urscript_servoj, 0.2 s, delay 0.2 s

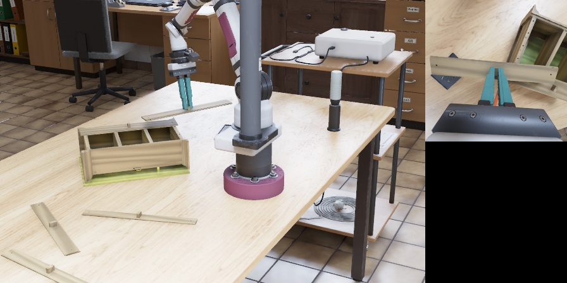R joints 28 28 101 -20 75 -16, 314 -163 914, -18 10 -98, 53 85 -2, 7. Camera -715 1460 1517, 47 -81 -35, -87 -49 -2
servoj([0.4829, 0.4839, 1.7562, -0.3575, 1.3047, -0.2870])
rq_move(234)

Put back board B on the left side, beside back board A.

servoj([0.2715, 0.5291, 1.6649, -0.2817, 1.3436, -0.0107])
rq_move(255)
